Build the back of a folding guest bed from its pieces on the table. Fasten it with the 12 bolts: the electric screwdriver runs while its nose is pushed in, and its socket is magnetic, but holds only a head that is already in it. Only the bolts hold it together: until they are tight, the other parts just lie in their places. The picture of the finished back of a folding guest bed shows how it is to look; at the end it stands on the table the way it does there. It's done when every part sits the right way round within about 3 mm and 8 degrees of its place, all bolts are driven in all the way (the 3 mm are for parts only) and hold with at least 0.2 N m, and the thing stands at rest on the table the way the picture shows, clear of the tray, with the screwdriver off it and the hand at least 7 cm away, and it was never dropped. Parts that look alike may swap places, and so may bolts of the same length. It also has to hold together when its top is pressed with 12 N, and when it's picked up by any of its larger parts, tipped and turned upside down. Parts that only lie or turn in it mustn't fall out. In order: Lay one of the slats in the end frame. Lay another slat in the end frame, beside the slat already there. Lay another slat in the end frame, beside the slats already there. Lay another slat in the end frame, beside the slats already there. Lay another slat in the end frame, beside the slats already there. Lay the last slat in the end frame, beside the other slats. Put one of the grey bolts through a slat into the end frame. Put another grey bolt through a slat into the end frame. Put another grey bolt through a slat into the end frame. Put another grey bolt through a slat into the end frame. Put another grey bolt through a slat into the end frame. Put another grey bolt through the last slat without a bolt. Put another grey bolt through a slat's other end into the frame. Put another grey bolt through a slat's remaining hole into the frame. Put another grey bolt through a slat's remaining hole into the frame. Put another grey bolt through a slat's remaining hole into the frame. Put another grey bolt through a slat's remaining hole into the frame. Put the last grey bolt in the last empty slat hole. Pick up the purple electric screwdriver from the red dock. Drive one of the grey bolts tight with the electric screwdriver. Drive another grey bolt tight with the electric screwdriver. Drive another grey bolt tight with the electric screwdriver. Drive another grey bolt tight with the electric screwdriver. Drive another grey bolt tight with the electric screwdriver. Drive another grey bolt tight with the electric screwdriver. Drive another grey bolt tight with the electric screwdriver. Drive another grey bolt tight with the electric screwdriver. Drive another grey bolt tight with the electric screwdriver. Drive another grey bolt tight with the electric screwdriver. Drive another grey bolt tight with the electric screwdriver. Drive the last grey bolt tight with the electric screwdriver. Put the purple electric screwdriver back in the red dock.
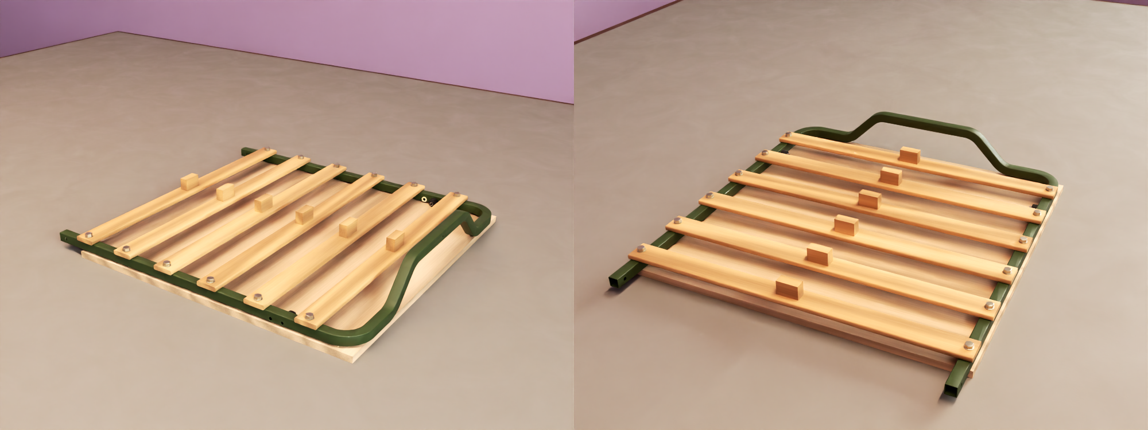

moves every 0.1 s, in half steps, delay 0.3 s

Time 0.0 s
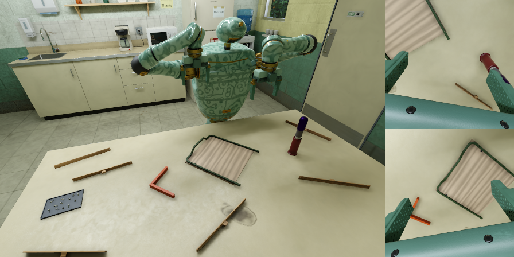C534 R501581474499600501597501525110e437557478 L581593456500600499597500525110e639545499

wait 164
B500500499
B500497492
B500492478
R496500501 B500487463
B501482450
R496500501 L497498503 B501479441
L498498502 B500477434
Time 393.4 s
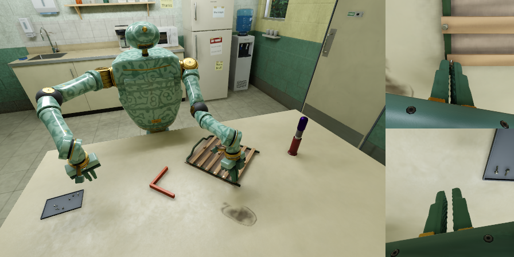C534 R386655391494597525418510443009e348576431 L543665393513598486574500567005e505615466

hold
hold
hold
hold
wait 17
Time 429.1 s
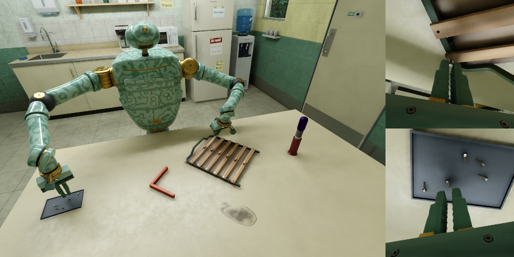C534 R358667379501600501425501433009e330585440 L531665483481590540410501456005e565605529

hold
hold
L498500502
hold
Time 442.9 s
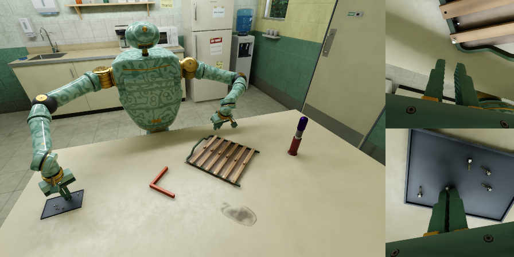C534 R358672379501600500432501426002e331587440 L531654483481590540410501456015e568597529

R563464523489494478500 L450466450497482497500
R587468529485490471500 L436466435497478495500
R599466531482490467500 L431462430494476493500
R604464532482490465500 L431460432494476493500
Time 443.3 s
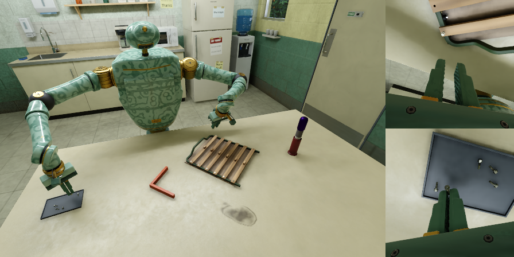C534 R367664382511599495435503424002e326584443 L524647476480591536414502448015e567598522

R605464536481488463500 L433458433495476495500
R601466537481488463500e485506514 L435458431495476495500
R598466535481488463500 L435460429495476495500
R597466531482488465500 L435462429493474495500
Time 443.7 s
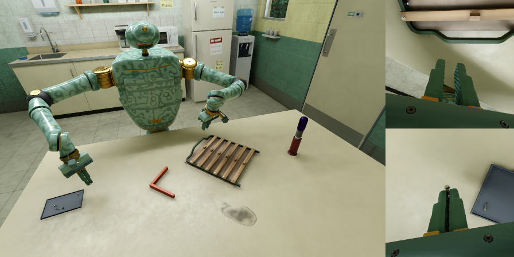C534 R389657389535592484443507418002e321585448 L509639461479593529425504433015e562597504

R599464531482490465500 L435462429493474495500
R600462533481490463500 L435462429494476493500
R599462537481488463500 L433460431494476493500
R598462541481488463500 L430458434493476495500
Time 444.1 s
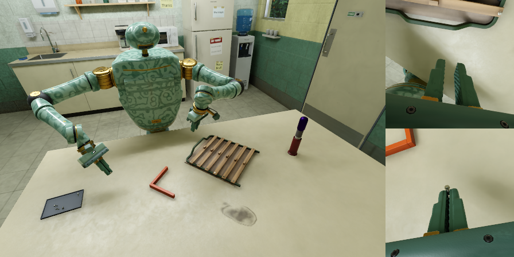C534 R411649395559577475452509413002e320588448 L494630445478595521440504420015e553593487

R600460541481488463500 L430460436493476495500
R602460540482488465500 L432464434493474495500
R602460540482490465500e539564489 L435464431493476495500
R598462541482490465500 L440472436493478495500
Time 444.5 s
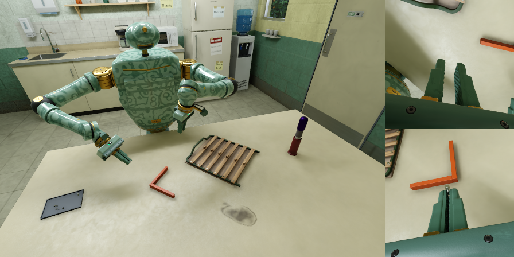C534 R432641404579555472462508408002e324594447 L479621430480597514456503410015e540585473

R589464541482490467500 L448492452495484495500
R574466535485492471500e545590518 L461512472495490497500
R550476521489494478500 L475524489
R527488512493498487500 L485526499
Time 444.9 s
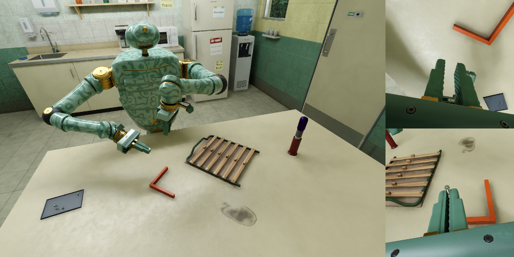C534 R453632412592530474471503404002e333610445 L465616417482598507471502404015e525578464

R512496506 L494518501
L498508500
hold
hold
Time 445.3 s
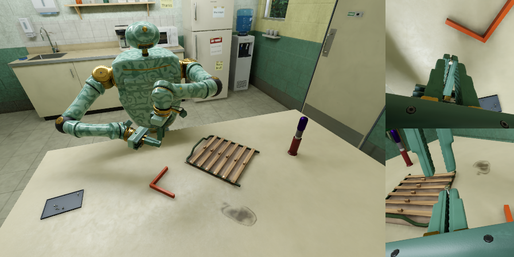C534 R461629415595518475474501403002e338619448 L462621415482598505473500404015e522581462

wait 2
B500500501
B500500510
B500499527
B499499543
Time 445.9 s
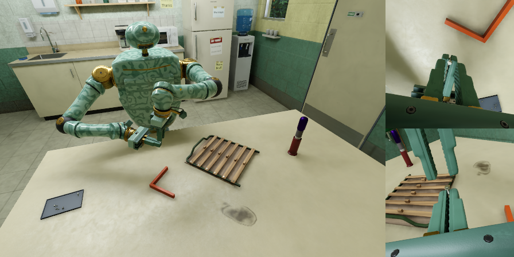C534 R461629415595518475474501403002e338619448 L462621415482598505473500404015e522582463

B499499554
B500499559
B500499556
L498500500 B499499547
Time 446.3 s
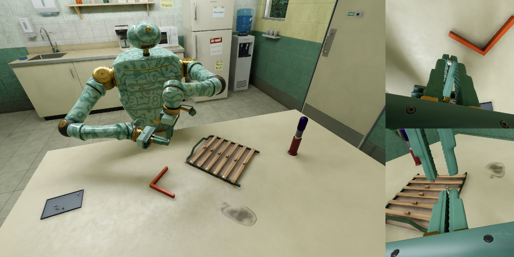C534 R475629420597518486486501401002e350619438 L476621420482598503484500401015e530582475

B499499532
B500499514
hold
hold
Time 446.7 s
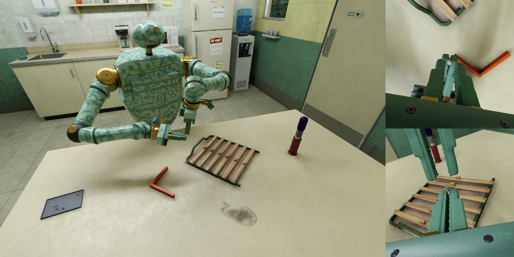C534 R491629428598518500500501400002e365619428 L492621429481598500498500400015e538582490

hold
hold
hold
hold
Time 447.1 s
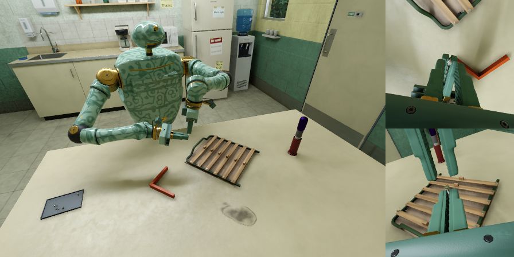C534 R492629429598518501500501400002e365619428 L492621429481598500499500400015e538582490

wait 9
L498500500500500500497
L496506501
L494512501500500500507
L492516500
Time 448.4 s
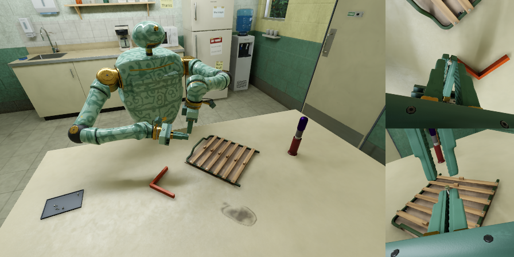C534 R492629429598518500500501400002e365619428 L492621429481598500499500400015e538582490

L492516500
L496510501
L498504500
hold
